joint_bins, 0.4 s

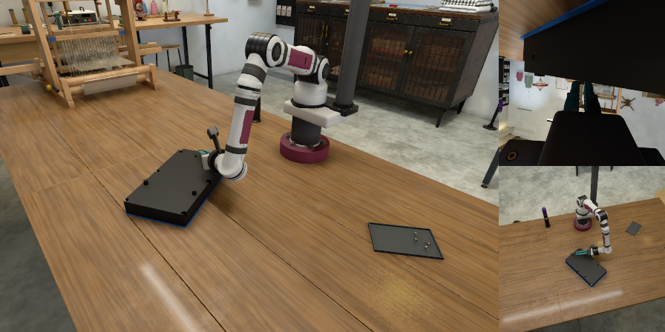R joints -14 65 95 -87 98 -47, 333 -126 59, -26 -91 -32, 96 -27 0, 6. Camera 803 615 538, -57 -64 -52, -75 66 1

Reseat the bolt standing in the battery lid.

129 124 130 127 129 126 1
